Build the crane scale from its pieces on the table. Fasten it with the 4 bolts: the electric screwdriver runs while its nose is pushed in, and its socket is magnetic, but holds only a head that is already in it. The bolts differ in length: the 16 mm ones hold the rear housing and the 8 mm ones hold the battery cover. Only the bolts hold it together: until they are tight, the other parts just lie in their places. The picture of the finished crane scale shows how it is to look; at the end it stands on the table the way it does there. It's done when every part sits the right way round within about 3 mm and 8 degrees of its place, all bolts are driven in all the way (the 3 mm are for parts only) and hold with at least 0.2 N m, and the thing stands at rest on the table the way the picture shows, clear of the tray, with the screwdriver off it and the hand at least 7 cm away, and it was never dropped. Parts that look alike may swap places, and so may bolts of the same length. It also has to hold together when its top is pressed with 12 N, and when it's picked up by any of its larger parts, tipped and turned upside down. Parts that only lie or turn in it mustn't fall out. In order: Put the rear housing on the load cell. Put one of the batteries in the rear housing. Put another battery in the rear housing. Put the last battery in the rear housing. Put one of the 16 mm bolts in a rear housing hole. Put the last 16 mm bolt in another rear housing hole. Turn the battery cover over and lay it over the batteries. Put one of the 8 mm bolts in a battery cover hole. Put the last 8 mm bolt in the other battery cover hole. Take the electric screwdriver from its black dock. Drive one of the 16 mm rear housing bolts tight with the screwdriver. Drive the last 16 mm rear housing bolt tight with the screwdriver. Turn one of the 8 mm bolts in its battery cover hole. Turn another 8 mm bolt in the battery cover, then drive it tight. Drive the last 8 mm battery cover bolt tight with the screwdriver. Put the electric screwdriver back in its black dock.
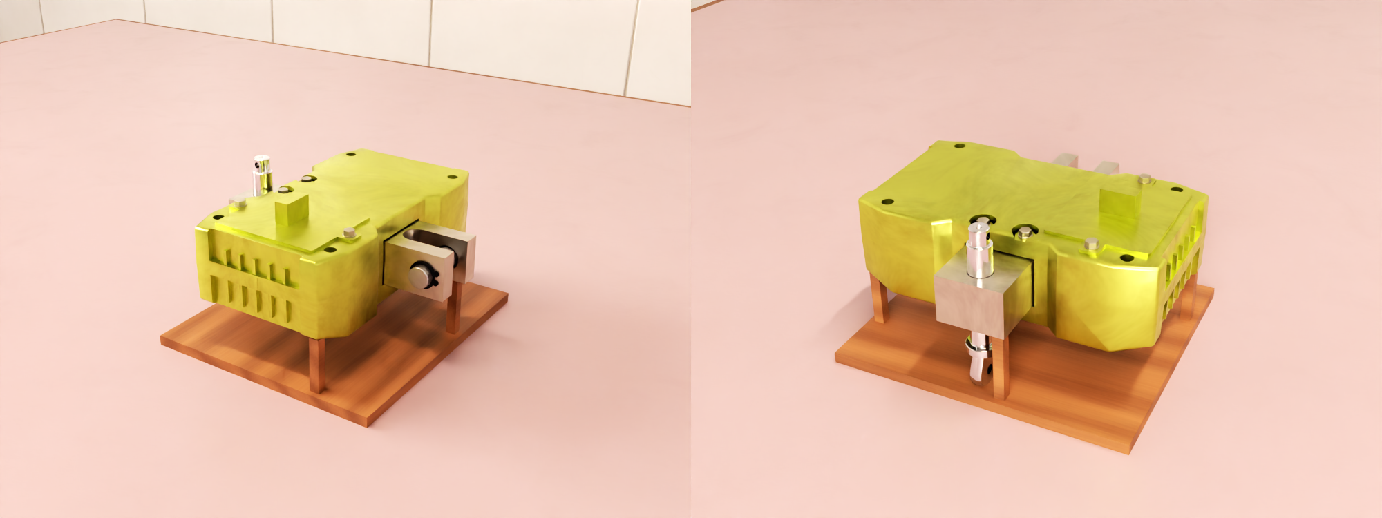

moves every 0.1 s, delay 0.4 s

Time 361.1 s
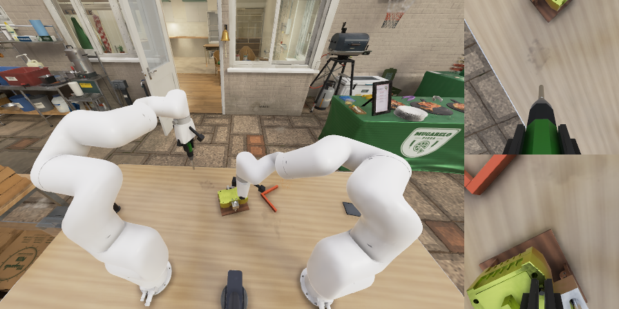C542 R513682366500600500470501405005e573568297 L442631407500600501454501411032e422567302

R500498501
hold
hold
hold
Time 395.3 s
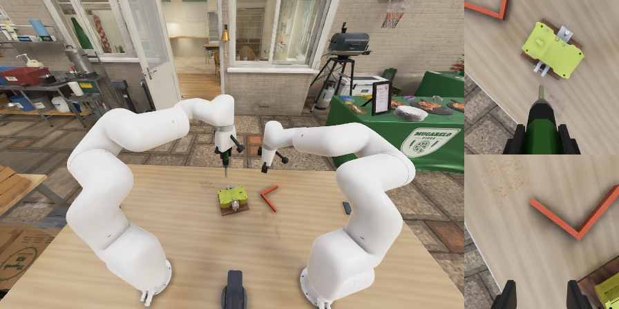C542 R550666405501600500459500409050e576572307 L494631390499600501431500427032e430568304

L502503498500501500500
hold
hold
hold
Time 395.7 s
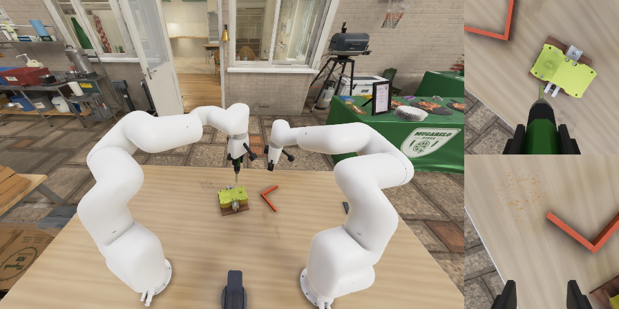C542 R558667409501600500460500408050e577573309 L506637386500600501427501432032e434570307

hold
hold
hold
hold
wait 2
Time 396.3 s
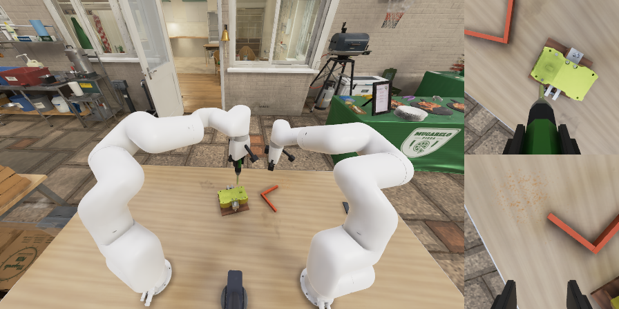C542 R558667409501600500460500408050e577573309 L507638386500600501426501433032e434570307

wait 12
L501500499
L502501498
L503503495
L504504494
L504504494
L503505496
L502505498
L500505498
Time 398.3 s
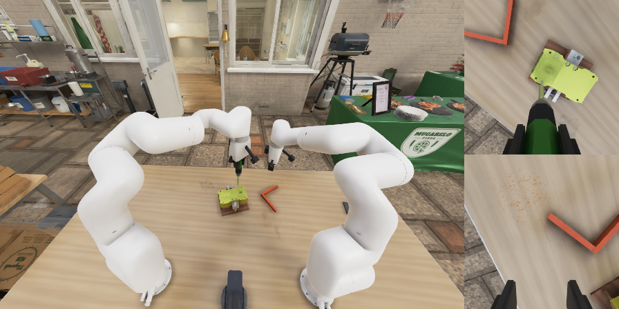C542 R558667409501600500460500408050e577573309 L508639384500600501426501432032e434570307

L498505498
L498507498
L498509498
L498509498
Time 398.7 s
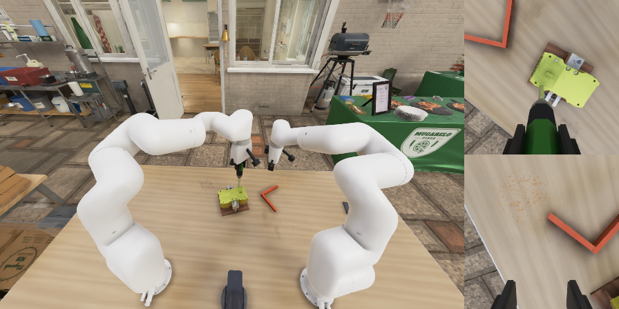C542 R558667409501600500460500408050e577573309 L509641383500600501426501433032e434570306

L497509498
L497508500
hold
hold
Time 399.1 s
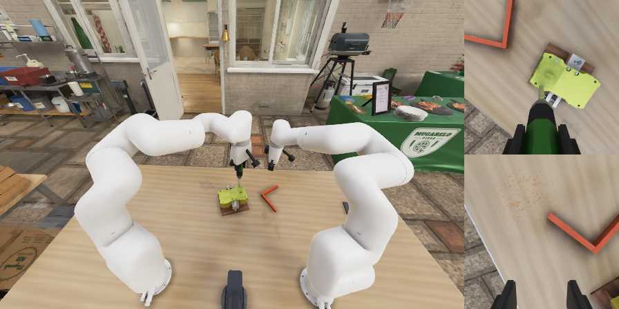C542 R558667409501600500460500408050e577573309 L509642382501600502426502433032e434569305

hold
hold
L499508498
hold
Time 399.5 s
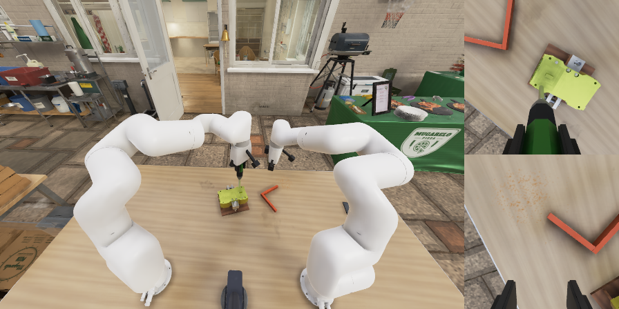C542 R558667409501600500460500408050e577573309 L509643382501600501426502433032e434569305

hold
hold
L497509501
hold
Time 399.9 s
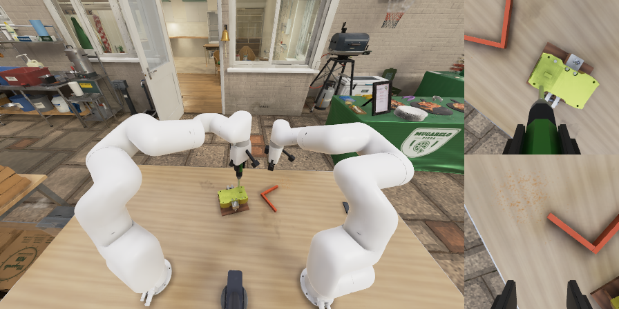C542 R558667409501600500460500408050e577573309 L508643383500600502426501432032e434569305

hold
hold
hold
hold
